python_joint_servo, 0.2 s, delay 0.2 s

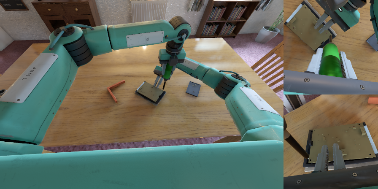R joints 66 27 -77 61 -54 103 -109, 577 -123 48, -71 50 -50, 58 82 0, 11. L joints 94 -4 -89 76 -87 91 -99, 552 -165 188, 0 0 -100, 0 -100 0, 35. Torso joints 564. Base. Head -3 54. Camera 130 -6 585, 58 -3 -81, -5 -100 0
right.servo_j([1.147, 0.463, -1.337, 1.070, -0.944, 1.806, -1.895])
right.gripper.move(0.011)
left.servo_j([1.637, -0.077, -1.558, 1.328, -1.515, 1.591, -1.735])
left.gripper.move(0.035)
torso.move(0.564)
base.move(0.000, 0.000, 0.000)
head.move(-0.054, 0.944)

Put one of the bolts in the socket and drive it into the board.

left.servo_j([1.629, -0.075, -1.564, 1.335, -1.522, 1.583, -1.732])
left.gripper.move(0.000)
